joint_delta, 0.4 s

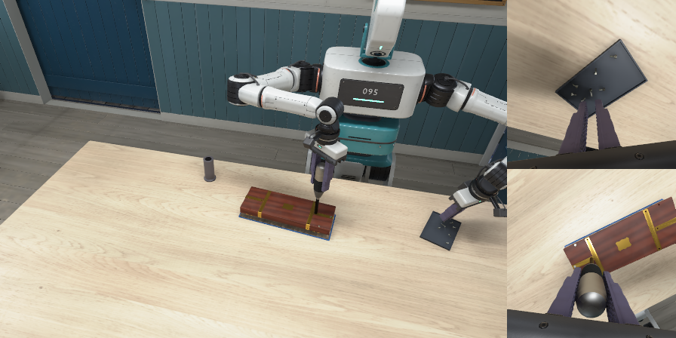R joints 102 34 -90 106 -79 94 112, 422 -120 180, 0 1 -100, -65 -76 0, 37. L joints 70 71 -79 109 -79 91 72, 336 310 48, -29 -19 -94, 57 -82 0, 14. Torso joints 295. Base. Camera 1331 -130 938, -76 -17 -62, -22 97 0

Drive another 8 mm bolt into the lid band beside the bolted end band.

R496502498502497496499463 L500499500499500501500500 B500500500
